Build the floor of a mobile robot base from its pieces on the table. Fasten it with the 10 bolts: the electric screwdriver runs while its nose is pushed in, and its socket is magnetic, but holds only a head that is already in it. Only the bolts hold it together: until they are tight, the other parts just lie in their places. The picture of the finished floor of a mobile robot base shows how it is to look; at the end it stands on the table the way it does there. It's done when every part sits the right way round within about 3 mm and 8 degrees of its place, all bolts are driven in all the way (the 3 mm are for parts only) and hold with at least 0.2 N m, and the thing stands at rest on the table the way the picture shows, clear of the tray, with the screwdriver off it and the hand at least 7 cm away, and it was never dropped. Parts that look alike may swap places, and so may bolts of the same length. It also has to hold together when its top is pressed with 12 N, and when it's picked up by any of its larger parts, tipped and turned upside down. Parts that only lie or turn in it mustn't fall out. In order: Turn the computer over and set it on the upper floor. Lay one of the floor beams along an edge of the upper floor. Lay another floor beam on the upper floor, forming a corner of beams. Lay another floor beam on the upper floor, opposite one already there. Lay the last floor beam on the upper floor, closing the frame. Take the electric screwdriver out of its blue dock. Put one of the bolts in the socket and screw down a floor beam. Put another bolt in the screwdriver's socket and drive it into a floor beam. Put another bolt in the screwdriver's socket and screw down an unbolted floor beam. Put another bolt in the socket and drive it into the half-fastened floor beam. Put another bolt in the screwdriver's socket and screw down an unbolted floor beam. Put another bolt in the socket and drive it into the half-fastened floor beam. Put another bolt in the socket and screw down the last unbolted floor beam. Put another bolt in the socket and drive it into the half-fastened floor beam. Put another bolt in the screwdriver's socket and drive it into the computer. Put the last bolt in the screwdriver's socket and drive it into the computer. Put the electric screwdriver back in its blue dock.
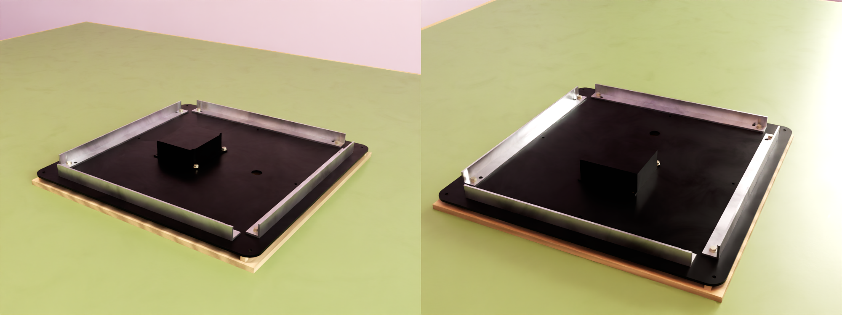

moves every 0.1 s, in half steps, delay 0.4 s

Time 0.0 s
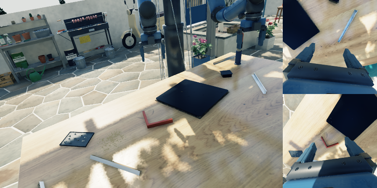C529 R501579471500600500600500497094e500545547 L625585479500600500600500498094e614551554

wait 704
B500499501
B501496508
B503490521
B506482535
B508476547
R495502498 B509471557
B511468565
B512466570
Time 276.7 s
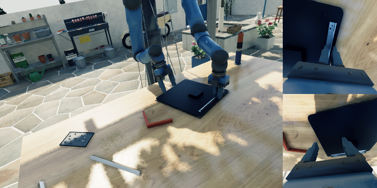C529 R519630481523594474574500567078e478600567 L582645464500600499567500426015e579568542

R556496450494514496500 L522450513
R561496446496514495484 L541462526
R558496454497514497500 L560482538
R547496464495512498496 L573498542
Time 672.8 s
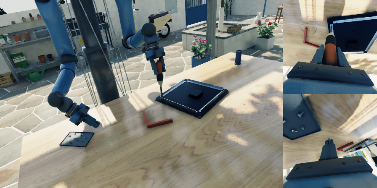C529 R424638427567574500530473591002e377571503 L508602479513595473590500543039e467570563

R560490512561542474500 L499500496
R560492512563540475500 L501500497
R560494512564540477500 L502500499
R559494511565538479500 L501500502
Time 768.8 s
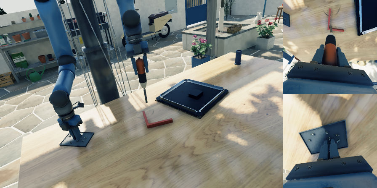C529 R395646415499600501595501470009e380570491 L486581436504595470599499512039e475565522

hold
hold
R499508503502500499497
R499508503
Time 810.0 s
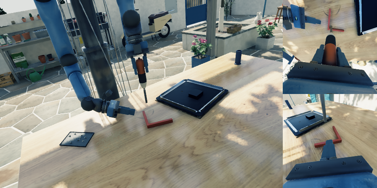C529 R463633435590543502509485402000e379571497 L486581436504595470599499512039e475566522

R392514471493496562497
R391514469494502566500
R392512467495508568503
R392510465493516569500
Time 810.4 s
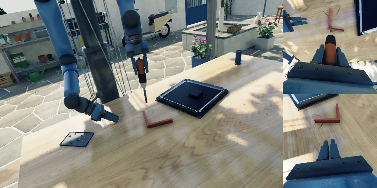C529 R440637429567573511530486406014e379571496 L486581436504595470599499512039e475566522

R390508465492522571500
R399504468490524567500
R411500471489524559500
R433500480491520546504
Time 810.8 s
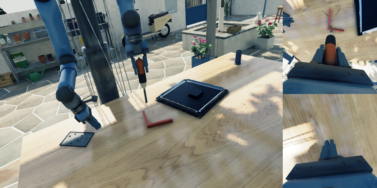C529 R419639422531595506532496405004e379571495 L486581436504595470599499512039e475566522

R459500487494514530500
R480500492497506516500
hold
hold
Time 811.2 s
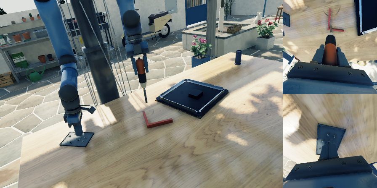C529 R394641415479598498512501401005e381570490 L486581436504595470599499512039e475566522

R501498502
hold
hold
hold
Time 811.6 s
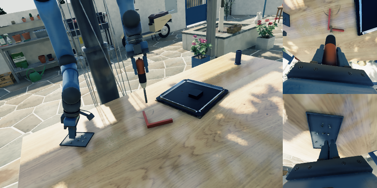C529 R390641413469595498508500400008e382570489 L486581436504595470599499512039e475566522

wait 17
R500500500500502500500
R498504501500510500500
R499510503500518500500
R499518504500526500500
R498522507500530500500
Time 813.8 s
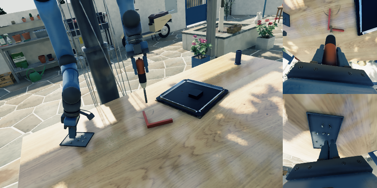C529 R390641414469595498508500400008e382570489 L486581436504595470599499512039e475566522

R498520505500522500500
R499516503500510500500
R501512502499504498500
R501510502
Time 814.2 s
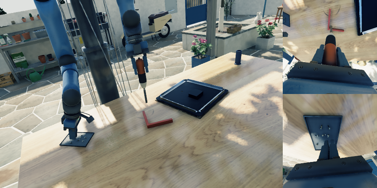C529 R390644414468595503492500400008e383569485 L486581436504595470599499512039e475566522

R498506501500500500500
hold
hold
R500502500500500500497
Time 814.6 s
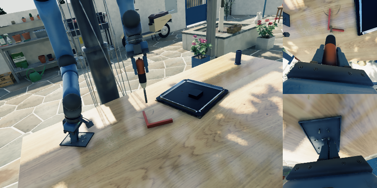C529 R390647415469595505484500401008e383569484 L486581436504595470599499512039e475566522

hold
hold
hold
hold
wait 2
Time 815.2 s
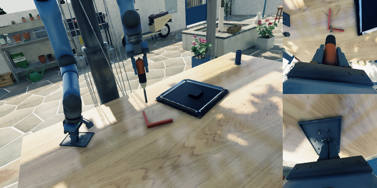C529 R390648415469595505484500401007e383569484 L486581436504595470599499512039e475566522

hold
hold
hold
hold
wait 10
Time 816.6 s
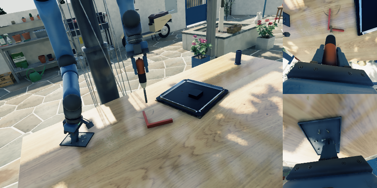C529 R390648414469595505484500401002e383569484 L486581436504595470599499512039e475566522

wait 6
R499498503
R499490503
R505480502499498498500
R524470506498494490500
R546468511496492478500
R573478518492488467500
R594490524491484458500
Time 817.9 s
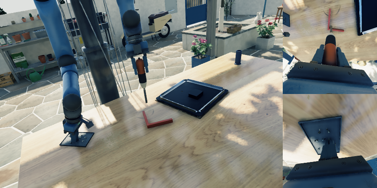C529 R390646415469595505484500401002e383569485 L486581436504595470599499512039e475566522

R601494525492484454500
R601492525492486454500
R601490527492488454500
R601488527492492454500
